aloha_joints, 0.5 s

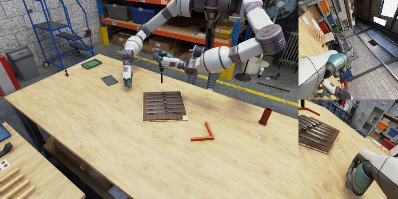R joints 3 53 -1 108 55 -49 -1, 545 -442 15, -1 7 -100, 96 26 1, 0, tips 24 50 133, 28 65 135, 9 54 84. L joints 99 27 -122 112 -85 -43 -106, 513 -221 333, -37 -90 22, -92 38 0, 0, tips 85 -117 98, 31 -61 103, 7 -56 96. Torso joints 522. Base. Camera 1591 313 844, -70 -39 -60, -47 88 -3
[1.728, 0.463, -2.135, 1.951, -1.489, -0.755, -1.846, 0.00, 0.085, -0.117, 0.098, 0.031, -0.061, 0.103, 0.007, -0.056, 0.096, 0.061, 0.918, -0.022, 1.878, 0.959, -0.860, -0.025, 0.00, 0.024, 0.050, 0.133, 0.028, 0.065, 0.135, 0.009, 0.054, 0.084, 0.522, 0.000, 0.000, 0.000]

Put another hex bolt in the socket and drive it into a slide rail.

[1.595, 0.435, -2.064, 1.898, -1.444, -0.886, -1.847, 0.00, 0.083, -0.118, 0.098, 0.032, -0.061, 0.101, 0.007, -0.057, 0.092, 0.181, 0.959, -0.082, 1.842, 1.116, -1.000, -0.044, 0.00, 0.024, 0.052, 0.132, 0.029, 0.063, 0.134, 0.009, 0.054, 0.084, 0.522, 0.000, 0.000, 0.000]
